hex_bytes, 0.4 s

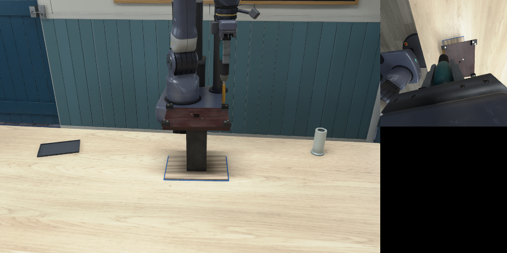R 107 284 1098, 0 100 0, 6 0 -100, 34. Base. Camera 649, 0 43 90, 100 1 0

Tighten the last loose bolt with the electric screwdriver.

80A806831800800800FFF800800800
